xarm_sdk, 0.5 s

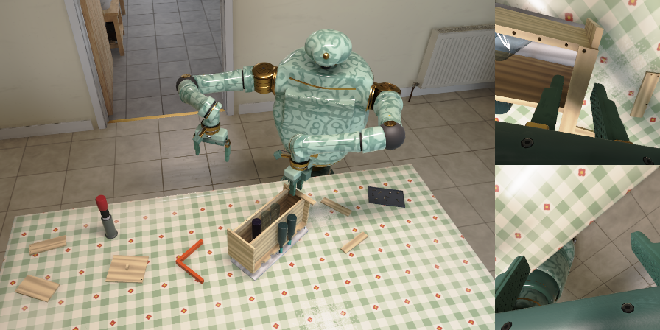R 422 -345 245, 0 0 -100, 0 -100 0, 110. L 450 -8 189, 0 0 -100, -90 44 0, 31. Base. Camera 1584 138 1318, -71 -21 -67, -29 96 1
right.set_servo_cartesian([422.0, -345.3, 244.7, 179.9, 0.0, -0.2])
right.set_gripper_position(850)
left.set_servo_cartesian([450.2, -7.8, 188.8, 179.8, 0.0, -115.9])
left.set_gripper_position(237)
base.move(0.0, 0.0, 0.0)

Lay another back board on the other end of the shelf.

right.set_servo_cartesian([421.8, -345.5, 244.7, 179.9, 0.0, -0.2])
left.set_servo_cartesian([417.6, 18.9, 224.6, 180.0, 0.0, -114.3])
left.set_gripper_position(347)
